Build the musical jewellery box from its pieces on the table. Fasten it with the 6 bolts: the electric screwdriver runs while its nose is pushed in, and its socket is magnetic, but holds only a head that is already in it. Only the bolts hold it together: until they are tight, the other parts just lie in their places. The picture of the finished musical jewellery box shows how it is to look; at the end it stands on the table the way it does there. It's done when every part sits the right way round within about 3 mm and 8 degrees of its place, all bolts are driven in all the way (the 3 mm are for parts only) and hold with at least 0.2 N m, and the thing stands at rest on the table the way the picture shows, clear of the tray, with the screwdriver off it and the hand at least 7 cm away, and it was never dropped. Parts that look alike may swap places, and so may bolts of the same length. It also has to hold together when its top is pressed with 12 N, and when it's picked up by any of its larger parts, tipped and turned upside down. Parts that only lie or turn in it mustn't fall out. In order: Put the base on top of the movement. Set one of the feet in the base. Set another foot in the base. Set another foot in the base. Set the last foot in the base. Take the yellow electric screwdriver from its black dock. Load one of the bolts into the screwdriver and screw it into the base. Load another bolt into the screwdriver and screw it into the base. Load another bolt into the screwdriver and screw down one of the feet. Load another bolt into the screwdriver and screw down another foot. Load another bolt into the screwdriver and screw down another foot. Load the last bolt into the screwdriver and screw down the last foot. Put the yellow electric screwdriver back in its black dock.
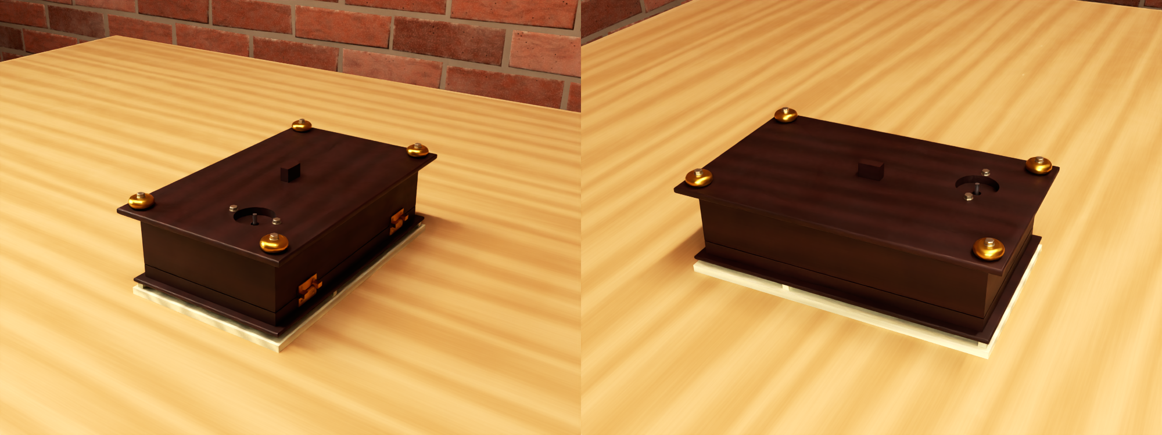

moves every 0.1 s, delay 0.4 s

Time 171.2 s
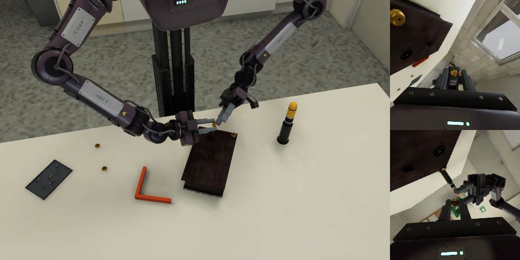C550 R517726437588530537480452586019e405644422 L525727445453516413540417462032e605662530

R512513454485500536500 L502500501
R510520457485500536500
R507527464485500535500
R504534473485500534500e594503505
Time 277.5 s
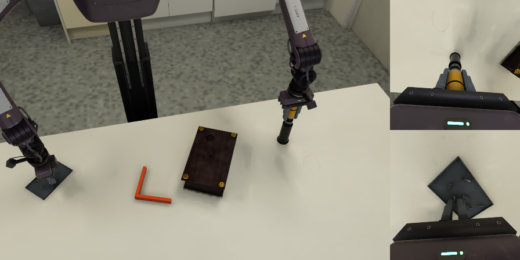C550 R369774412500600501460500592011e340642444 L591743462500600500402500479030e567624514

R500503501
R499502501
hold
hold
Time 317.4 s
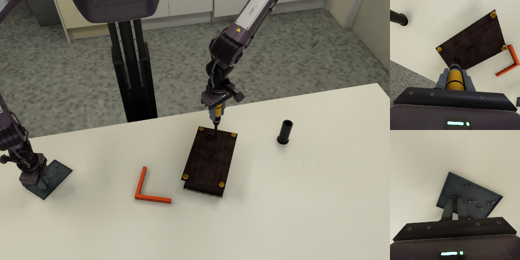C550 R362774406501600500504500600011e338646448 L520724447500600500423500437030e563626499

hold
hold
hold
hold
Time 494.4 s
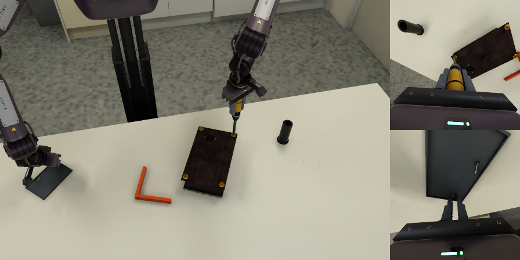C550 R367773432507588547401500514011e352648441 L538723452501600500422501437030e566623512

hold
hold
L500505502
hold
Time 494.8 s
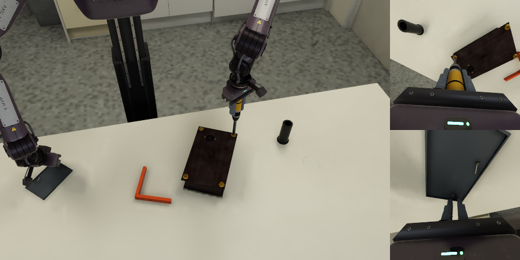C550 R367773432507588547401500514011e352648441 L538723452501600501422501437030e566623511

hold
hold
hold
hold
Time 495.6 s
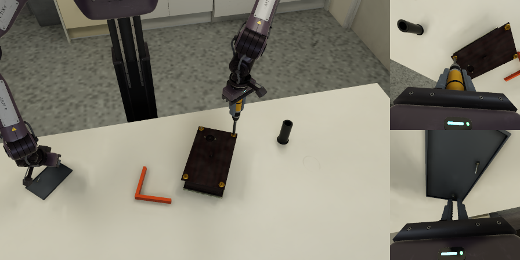C550 R367773432507588547401500514011e352648441 L538723452501600500422501437030e566623512

hold
L500505502
hold
R500501500
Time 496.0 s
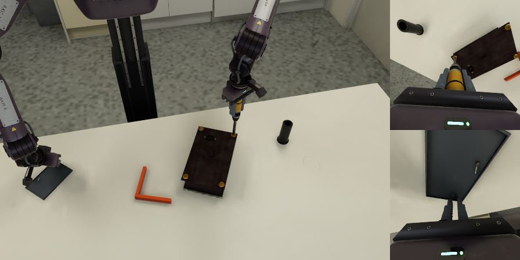C550 R367773432507588547401500514011e352648441 L538723452501600501422501437030e566623511

R500503499
R500504500
R500504501 L500505501
R500503501
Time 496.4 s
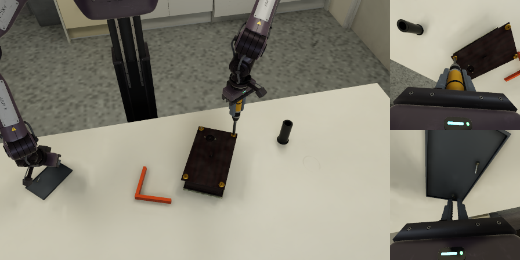C550 R367773432507588547401500514011e352648441 L538723452501600500422501437030e566623512

R499502501
R500501501
hold
L500505501
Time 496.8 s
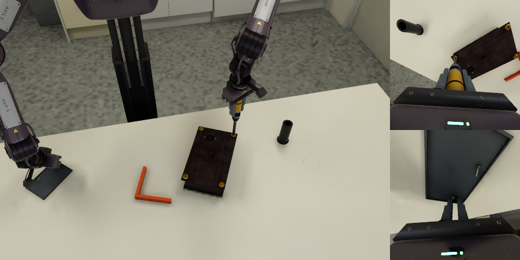C550 R367775432507588547401500514011e354650441 L538724452501600501422501437030e566623511

R500501501500500500489
hold
hold
hold
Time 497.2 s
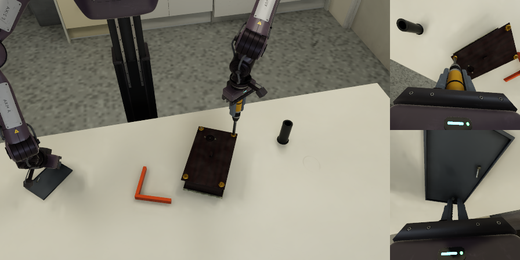C550 R367775432507588547401500514011e355650441 L538724452501600500422501437030e566623511

hold
hold
hold
hold
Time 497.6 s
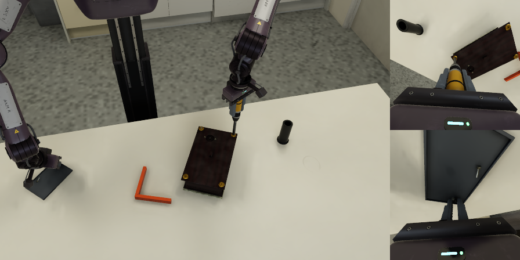C550 R367775432507588547401500514003e355650441 L538724452501600500422501437030e566623511

hold
hold
hold
hold
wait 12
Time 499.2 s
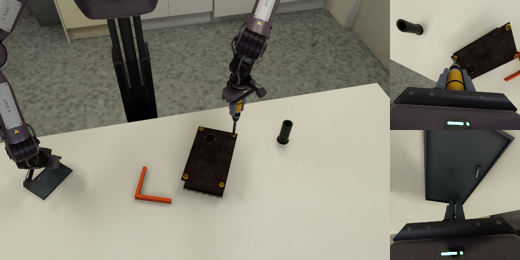C550 R367775432507588547401500514002e355650441 L538724452501600500422501437030e566623511

hold
hold
hold
hold
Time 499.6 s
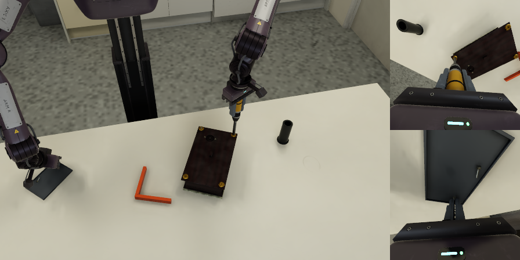C550 R367775432507588547401500514002e355650441 L538724452501600500422501437030e566623511

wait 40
R500499502 L500503501
R500493502 L500495502
R500484501 L499486501
R501474500499497498500 L497478500
R503467500497493494500 L491472498500502501500
R508463499493486489500 L478473491500506504500
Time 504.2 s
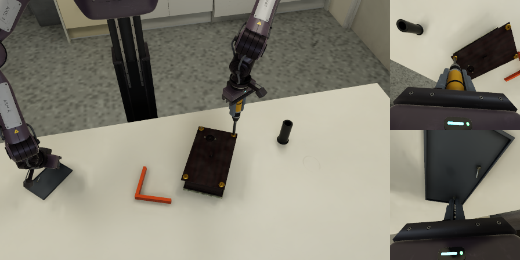C550 R367775432507588547401500514002e353649441 L538723452501600500422501437030e566623512

R515463497490480485500 L466479484500510506500
R522467494489476484500 L458485478500515509500
R529473491487475484500 L455490475500518511500
R535480490486475485500 L454494475499518512500e489504467
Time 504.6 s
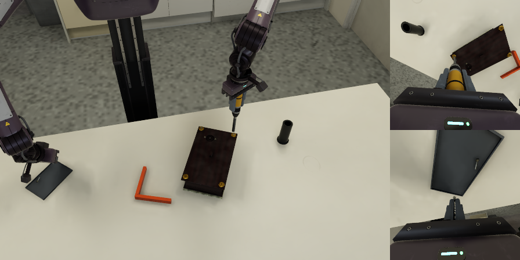C550 R368762431508590544400506506002e341637442 L535714450499600500421499439030e567621512

R539486490486475487500 L454497477497517512500
R541491490485474488500 L454498479496517512500
R542494490484474488500 L453498479496518512500
R542496490484474489500 L453498478495517512500
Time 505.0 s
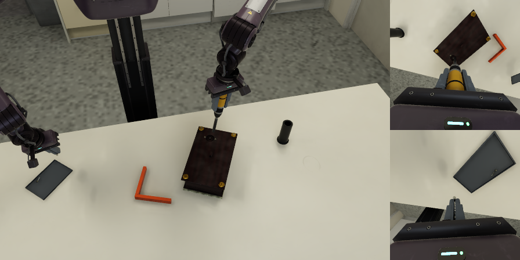C550 R379749428517594531410527467002e333628445 L516708440485599502410487459030e563623498

R541498490483474491500e515500488 L453499478494517512500
R541500490482474492500 L453501478493517512500
R542502490483476493500 L453502479493516512500
R541505492485479494500 L453504480492515512500e477509475
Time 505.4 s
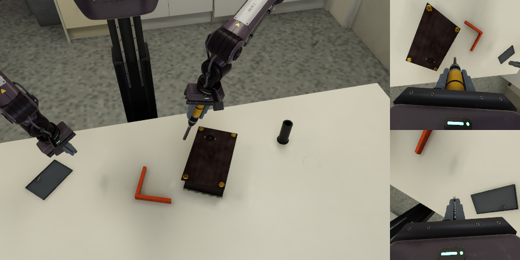C550 R398745423525595517437529428002e336627443 L495708429467594503406468486030e556627486

R538508493488484496500 L455507482492513511500
R530510496493491498500 L460512486494510508500
R522510498497497499500 L467515491496506505500
R515509500 L478514496
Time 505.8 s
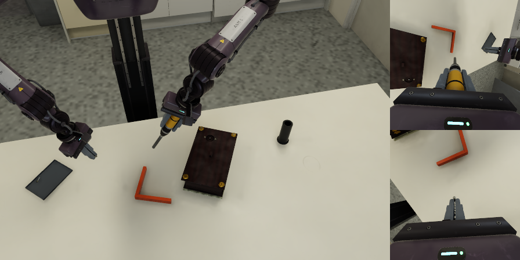C550 R417746418532595503473512405002e344629437 L474709419451587505414451514030e547631474

R509505501 L489510501
R504502501 L497504503
hold
R501499502 L501499501
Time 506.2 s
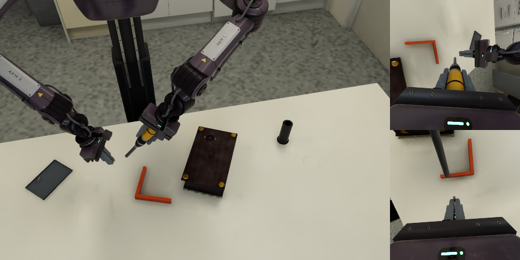C550 R429750416535594498485504401002e352634434 L457715413443582505422444529030e537636467

hold
hold
hold
hold
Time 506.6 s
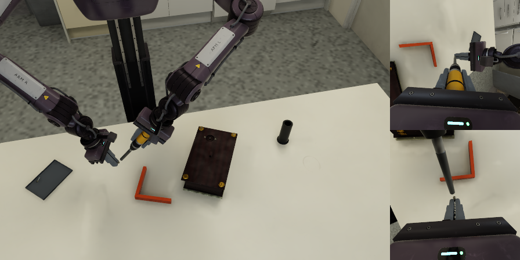C550 R431751416535594498485504401002e354635434 L455717413443582505422444529030e537637467

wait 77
L499500499502501500500
L498502495504503499500
L496503495504503499500
L495504499
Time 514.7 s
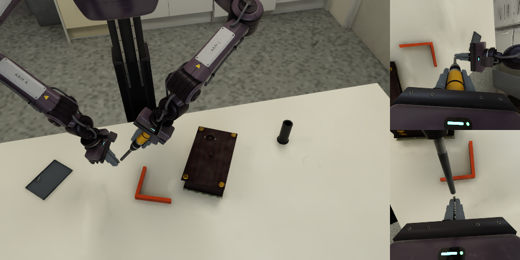C550 R431751416535594498485504401002e354635434 L455717413443582505422444529030e537637467

L496505503
L497504504
L498502503
R500499501 L499501502
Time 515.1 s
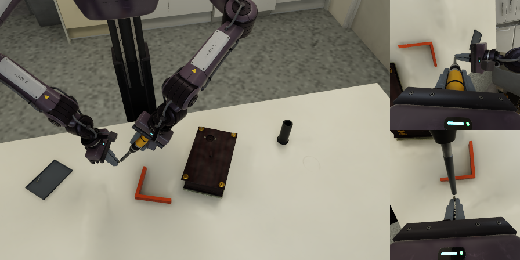C550 R431752415535594498485504401002e354635434 L454719410444582511423444529030e531637463

L499501501
hold
L499500501
L500500501
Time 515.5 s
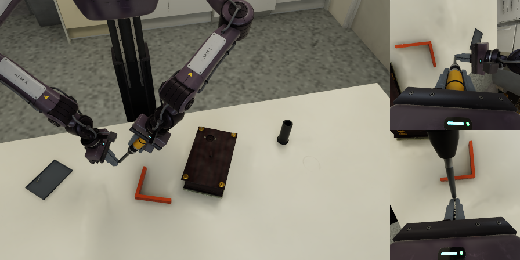C550 R431751416535594498485504401002e354635434 L453721411444582511422444529030e530638463

hold
L501500502
L501499503
R501498501 L500499504
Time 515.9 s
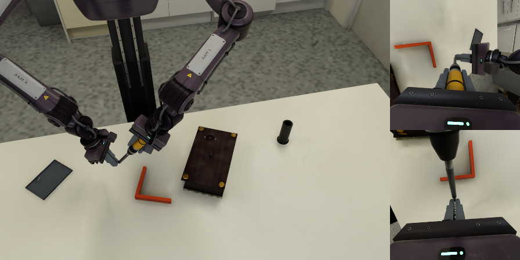C550 R430752416534594498485504401002e354635434 L452722411444582511423444529030e529638463

L499498503
L498498503
L497498501
L498499500
